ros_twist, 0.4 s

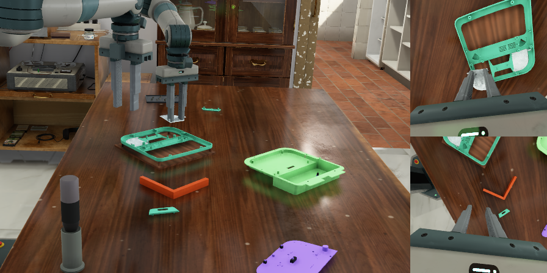R 454 -331 231, 0 1 -100, 87 -50 0, 40. L 577 40 84, -1 0 -100, -86 -52 0, 28. Base. Camera 600 -1763 654, 4 94 -33, 100 -3 4

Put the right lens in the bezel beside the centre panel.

right_twist: {linear: {x: 0.000, y: 0.000, z: 0.000}, angular: {x: 0.00, y: 0.00, z: 0.00}}
right_gripper: {position: 0.040}
left_twist: {linear: {x: -0.005, y: -0.016, z: -0.053}, angular: {x: 0.00, y: -0.01, z: 0.14}}
left_gripper: {position: 0.033}
cmd_vel: {linear: {x: 0.000, y: 0.000}, angular: {z: 0.000}}
